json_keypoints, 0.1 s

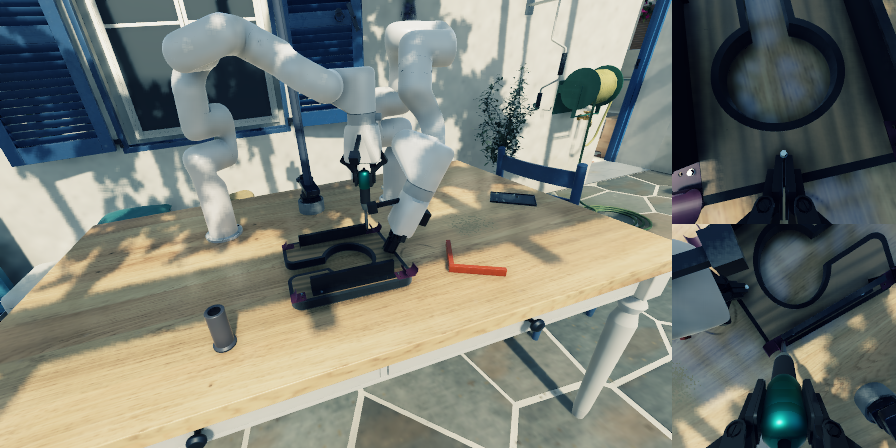R 293 112 203, 0 0 -100, -56 -83 0, 36. L 437 129 54, -11 -39 -91, -97 26 0, 2. Camera 1072 -184 487, -86 22 -46, 29 95 -8
{"right": {"points": [293.3, 112.1, 323.0, 309.3, 135.7, 203.1, 277.6, 89.3, 202.9]}, "left": {"points": [449.6, 176.6, 164.0, 426.2, 132.3, 54.4, 447.3, 126.6, 54.4]}}

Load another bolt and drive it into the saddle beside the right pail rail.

{"right": {"points": [293.9, 113.2, 331.0, 299.2, 120.8, 210.9, 287.9, 104.3, 211.0]}, "left": {"points": [449.7, 177.6, 161.9, 427.2, 133.1, 52.3, 446.6, 128.0, 52.2]}}
